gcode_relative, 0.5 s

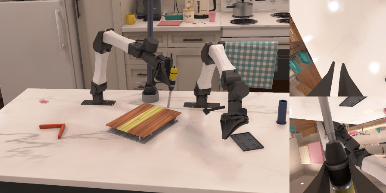R 341 173 994, 52 77 -37, -83 56 -2, 32. L 572 425 846, 65 -1 -76, -66 49 -57, 11. Camera 2036 417 1634, -90 -20 -38, -19 98 -6

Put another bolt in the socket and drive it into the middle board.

T1 G91 G1 X-31.3 Y-10.5 Z-15.7 A-2.4 B1.7 C3.5 S27.3
T2 G91 G1 X-10.3 Y33.1 Z-21.0 A-3.5 B12.9 C14.3 S11.4
